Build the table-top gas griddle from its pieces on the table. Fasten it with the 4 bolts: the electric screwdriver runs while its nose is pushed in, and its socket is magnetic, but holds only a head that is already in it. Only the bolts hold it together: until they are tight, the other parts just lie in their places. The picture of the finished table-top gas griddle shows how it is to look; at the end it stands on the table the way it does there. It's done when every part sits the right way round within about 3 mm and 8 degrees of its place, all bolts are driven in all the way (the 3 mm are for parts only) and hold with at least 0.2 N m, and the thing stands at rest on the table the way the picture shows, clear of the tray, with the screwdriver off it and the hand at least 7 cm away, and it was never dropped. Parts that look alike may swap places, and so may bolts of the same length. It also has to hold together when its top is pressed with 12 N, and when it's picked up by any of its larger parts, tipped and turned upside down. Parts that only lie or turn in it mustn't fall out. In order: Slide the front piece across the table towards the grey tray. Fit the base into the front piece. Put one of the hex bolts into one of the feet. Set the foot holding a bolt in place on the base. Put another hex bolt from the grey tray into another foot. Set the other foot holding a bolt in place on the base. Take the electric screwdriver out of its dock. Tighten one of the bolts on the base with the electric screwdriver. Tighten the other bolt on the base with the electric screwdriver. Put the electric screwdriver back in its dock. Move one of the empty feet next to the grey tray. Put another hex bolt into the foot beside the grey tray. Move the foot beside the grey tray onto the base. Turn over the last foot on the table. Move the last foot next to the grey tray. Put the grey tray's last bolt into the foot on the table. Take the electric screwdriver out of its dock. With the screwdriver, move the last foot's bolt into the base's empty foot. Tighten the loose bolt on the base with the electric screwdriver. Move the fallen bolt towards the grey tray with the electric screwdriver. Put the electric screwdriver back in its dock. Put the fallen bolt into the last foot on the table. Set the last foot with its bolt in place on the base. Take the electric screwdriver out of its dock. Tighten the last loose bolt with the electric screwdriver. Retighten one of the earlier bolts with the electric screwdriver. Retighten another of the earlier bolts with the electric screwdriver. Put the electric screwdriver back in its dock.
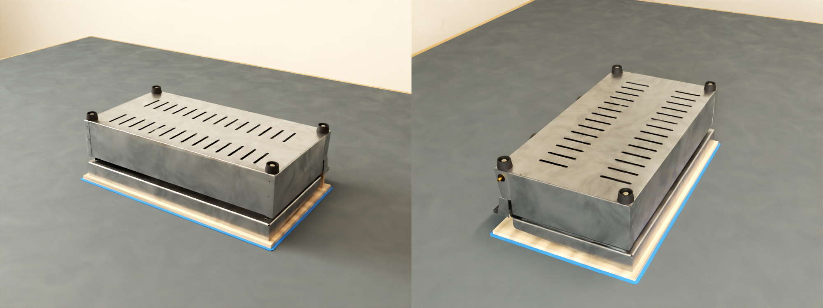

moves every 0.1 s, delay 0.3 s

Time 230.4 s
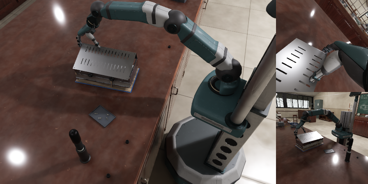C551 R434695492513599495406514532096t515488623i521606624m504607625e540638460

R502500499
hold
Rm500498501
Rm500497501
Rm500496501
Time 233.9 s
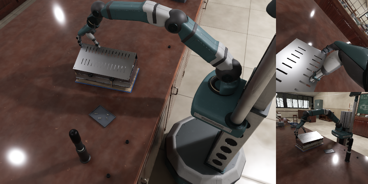C551 R435695492513599496406514532096t515488623i521597626m504606625e540637460

Ri500501500
hold
Ri500501500
Rm500497501
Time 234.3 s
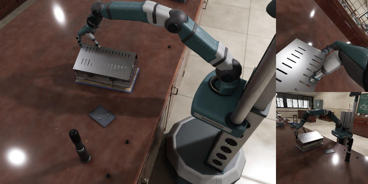C551 R435695492513599496406513532096t515488623i521596626m504606625e540637460

Ri499502499
Ri499503499
hold
Ri500503499
hold
Rm500496501
Ri500501500
hold
Ri499500500
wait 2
Rm500496500
Ri499500500
Ri500499500
hold
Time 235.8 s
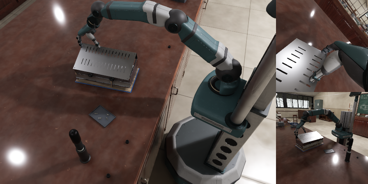C551 R435695492513599496406514532096t515488623i521597626m504606625e540637460

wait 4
Ri499498501
hold
hold
hold
Rm499497501
hold
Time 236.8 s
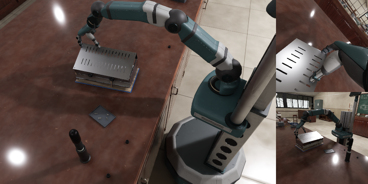C551 R435695492513599496406513532096t515488623i521596627m503606626e540637460

Ri500499500
Ri500500499m500497500
hold
Ri499500500
Ri499497501m501497500
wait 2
Ri500498501
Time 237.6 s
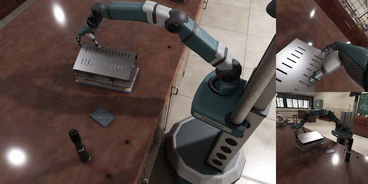C551 R435695492513599496406514532096t515488623i521597626m503606625e540637460

Rm500497501
Ri500499500
Rm500497501
Ri499500500
Ri499501500
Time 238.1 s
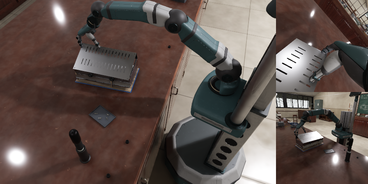C551 R435694492513599496406513532096t515488623i521596627m504606625e540637460

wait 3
Ri500501499
Ri500502499
hold
hold
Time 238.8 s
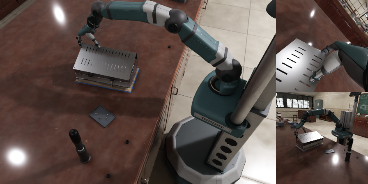C551 R435695492513599496406513532096t515488623i521597626m504606625e540637460

Ri499501500
Ri499500500
hold
Ri500498500
Ri500498501
Ri500497501
hold
Ri499499500
hold
Ri499500500
hold
hold
Rm499497500
hold
Rm500497500
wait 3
Ri500501500
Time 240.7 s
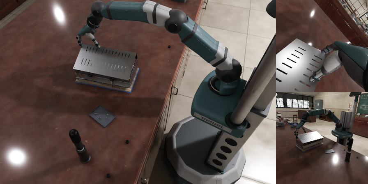C551 R435695492513599496406513532096t515488623i521597627m504607625e540637460

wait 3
Ri500501499
hold
Ri500502499
Ri500499501
Ri499498501
Ri499499500
Ri499500500
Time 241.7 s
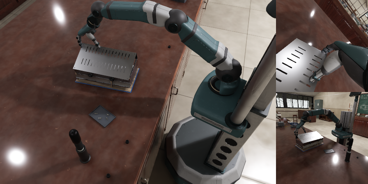C551 R435695492513599496406514532096t515488623i521597626m504607625e540637460

R501501501i500501500
R499496502m501496501
R496491503
R496485502i500502499m500497501
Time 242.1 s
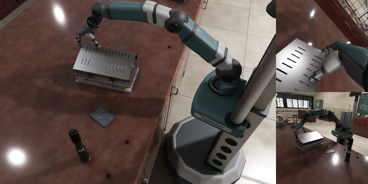C551 R435694492513599496406514532096t515488623i521597626m504606625e540637460

R499483501i500507498m500501500
R500488500i500508498m499503499
R500495500
hold
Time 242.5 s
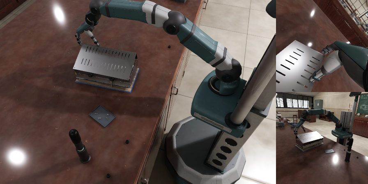C551 R434689492513599495406514532096t515488623i521600626m505603626e539639460

Rm500501500
hold
hold
hold
hold
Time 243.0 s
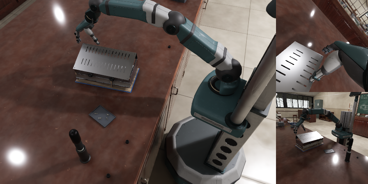C551 R434688492513599495406514532096t515488623i521606624m504607625e539639460

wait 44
Rt500508501i500494501m500495500
R503500501498504500500t500516501i500486501m500488500
R506500502495509499500t500515501i500486501m500488500
R508499503493513499500t500512500i500489500m500488500
R509500502492515498500t500513500i500489500m500488500
R509500502492516498500t500513500i500489500m500488500
R510499503492517498500t500511500i500489500m500488500
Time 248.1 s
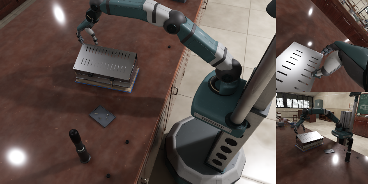C551 R435688493513598488411517541072t515505624i521590626m504593625e540638461

R510499504492517498500t500503500i500495500m500490500
R511500503492517498500t500502500i500495500m500495500
R511501503492517498500m500499500
R511500503493517498500t500512498i500490498m500497499
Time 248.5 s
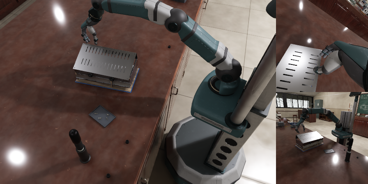C551 R439688493511596473423525559045t515518624i521577626m504578625e541637462

R511501502493517498500t501522495i500485496m500493498
R510502502493517498500t500499500i500502500m500499500
R511502502493517497500
R511502502493517497500
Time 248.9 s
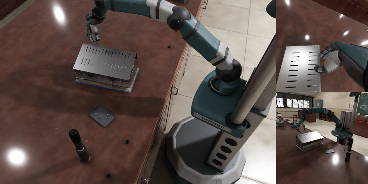C551 R444688494505591460443535574021t516532622i521564623m504572624e544634462

R511503502494517498500
R511503502494517498500
R512504502494518497500
R511505502494518497500
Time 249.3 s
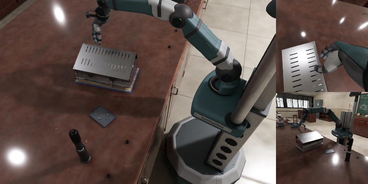C551 R448689494498588452461543581039t515520624i521574625m504574625e546632462

R511505502495517497500
R512504502495517497500
R512505502495518497500
R511506501495518497500
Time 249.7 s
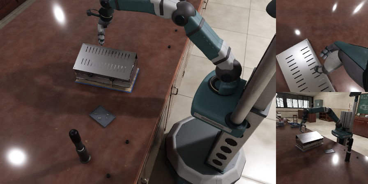C551 R452691494487583447487552584039t515520624i521574625m504574625e548629462

R511506501496518496500
R512507502496517496500
R509511502497512497500
R506515500499507499500
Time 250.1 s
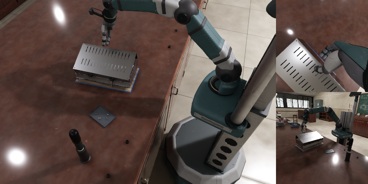C551 R456693495477581446508557582039t515520624i521574625m504574625e550627462

R502516499
R501514499
R500509500500500499500
hold
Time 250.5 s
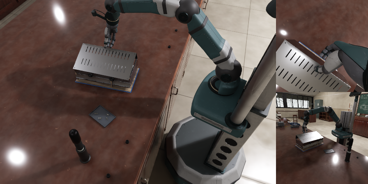C551 R459698495472580447519559578039t515520624i521574625m504574625e551626462

R500501500500500500500
hold
hold
hold
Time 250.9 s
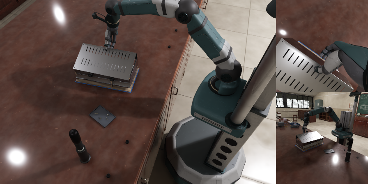C551 R459700495473580447520559578041t515519624i521574625m504574625e551627463

hold
R500501501t499501500
R500502501
hold
Rt500502500
Rt500503500
R500502501
R501502502
R501501503t500504500
R501501503
Rt499506500
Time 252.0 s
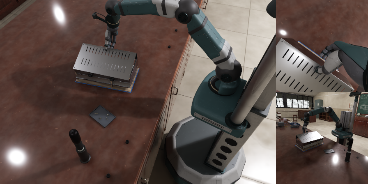C551 R459701495473580447520559578042t515517625i521574625m504574625e551627463

hold
Rt500507499
Rt500508499
hold
Rt500508499
Rt500509499
hold
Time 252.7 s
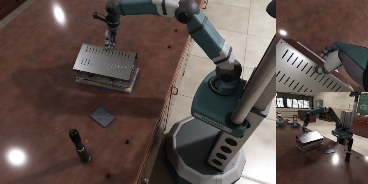C551 R459701496473580447520559578042t515517625i521574625m504574625e551627463

hold
Rt500510498
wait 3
Rt499510498
hold
hold
Rt500510499
hold
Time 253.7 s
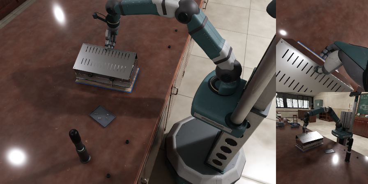C551 R459701496473580447520559578041t515519624i521574625m504574625e551627463

hold
Rt500511499
R501501501
R500501500
R500501499
R500502498
R500501498
hold
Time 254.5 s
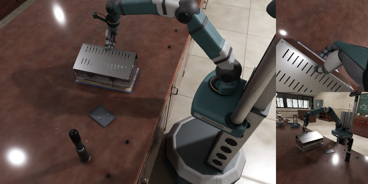C551 R459700495473580447520559578039t515520625i521574625m504574625e551627463

R499501499
R499501498t499506499
Rt499505499
Rt499503499
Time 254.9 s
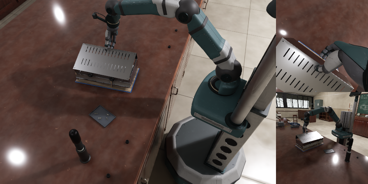C551 R459700494473580447520559578037t515522624i521574625m504574625e551627462

Rt499501499
hold
Rt499500500
Rt500499500
hold
Rt500499500
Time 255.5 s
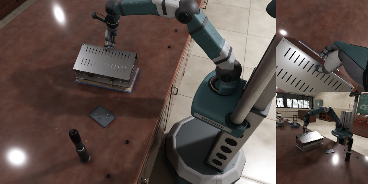C551 R458700494473580447520559578038t515521624i521574625m504574625e551627462

Rt500499501
Rt500499501
Rt500499501
hold
Rt500499500
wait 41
R500501498
R500502497
R499502496
R499501497
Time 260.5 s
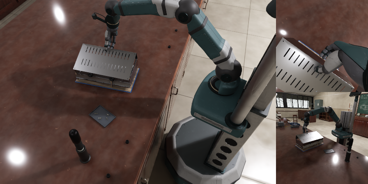C551 R458701493473580447520559578040t515519625i521574625m504574625e551627462

Rt501500500
hold
hold
hold
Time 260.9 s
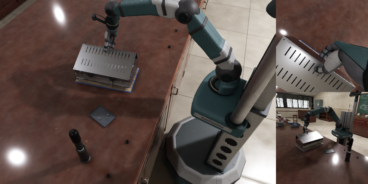C551 R458701492473580447520559578040t515519625i521574625m504574625e551627461

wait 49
R500501500
hold
R500502500
R500502500
R500502500
hold
Rt500502499
hold
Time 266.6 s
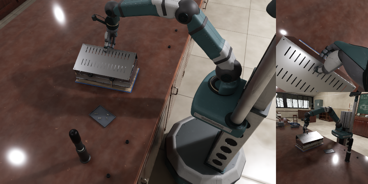C551 R458702492473580447520559578041t515518625i521574625m504574625e550627461

hold
hold
Rt500506500i500497500m500499500
R500501500t500507500i500496500m500498500
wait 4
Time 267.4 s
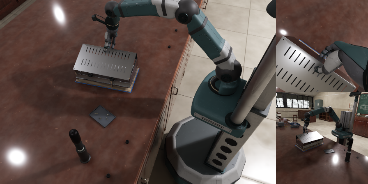C551 R458702492473580447519559578040t515518625i521571625m504575625e550627462

Rt500504500i500501500m500499500
Rt500503500i500502500
Rt500502500
Ri500502500
Rt500502500
hold
Rt500501499
R500502499
R500502498m500501500
R499501497t500502500i500501500m500501500
R499502497
R500500500i500501500m500499500
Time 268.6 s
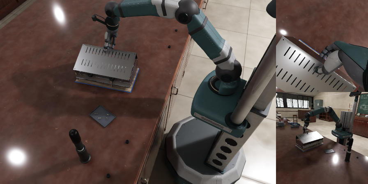C551 R458702492473580447520559578041t515517624i521573625m504574625e550627461

Rt499502500
hold
Rt499503500
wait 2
Rt499503500m500498500
hold
R500501500
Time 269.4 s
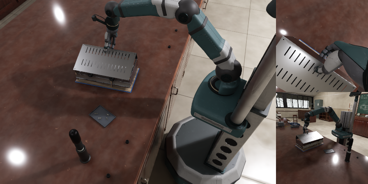C551 R458702492473580447520559578041t515519625i521574625m504575626e550627461

Rt499503500m500498500
Rt499504500
Rm500498500
hold
hold
Rm500497500
hold
Rt499504499
hold
Rm500497499
Rt500505499
hold
hold
hold
hold
hold
Rt500505499
hold
hold
hold
Rt500506500
hold
hold
Rm501497499
hold
hold
Rm500497499
Rt500505499
hold
Rm499498500
hold
hold
hold
Rm500499500
Rt500505499
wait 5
Rm499500501
hold
hold
Rt500504500
hold
R500503500m500499500
hold
hold
R500503499m501500500
R500504499
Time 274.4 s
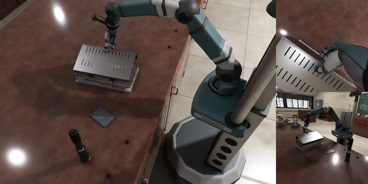C551 R458702492472580447519559578041t515519625i521574625m504574625e551627461

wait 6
Rt499505499
hold
R499503500
R500503502m499499499
R500503503
R500503504t500506500
R500503505m500501500
R501503505t500508499m501501501
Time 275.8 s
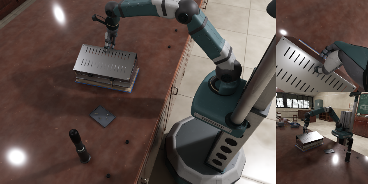C551 R458702493473580447519559578041t515518624i521574625m504573625e550627462

R502503505
R502502506t501511499
R502502506t501512499
R502502506t501513499
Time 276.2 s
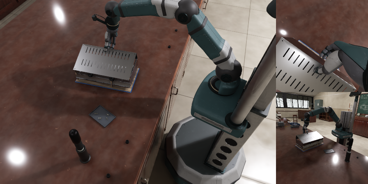C551 R458702494473580447519559578045t514515625i521574625m504575625e550627462

R502503506t501515498
R501503506
R501503507t501517498
R502504507t502518497
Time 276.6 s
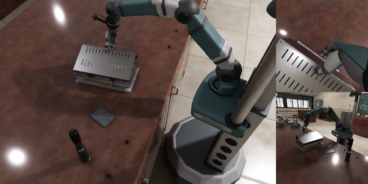C551 R459702495473580447519559579046t514514625i521574625m504575625e550627463

R502504508t502520497
R502504507t502521497
R501505506t502522496
Rt502523496
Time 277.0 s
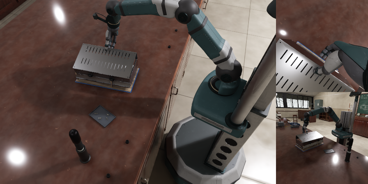C551 R459702496473580447519559579046t515513625i521574625m504575625e550627463

Rt502519496
Rt500497501
Rt499487503
R500499501t498486503
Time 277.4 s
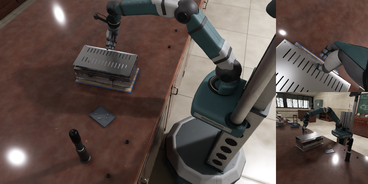C551 R459703498473580447520559578025t517535621i521574625m504575625e550628464

Rt499491501
hold
Rt500498500
hold
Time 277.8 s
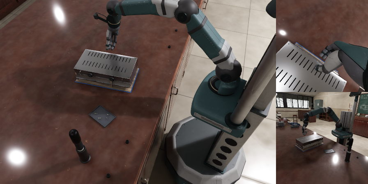C551 R459703498473580447520559578039t515521624i521574625m504575625e550628464

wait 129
Rt500501500i500499500m500498500
R506500498t500505500i500495500m500495500
R515500495500499500500m500495500
R524500493500498500500t500504500i500495500m500495500
R529499492500498500500t500501500i500499500m500499500
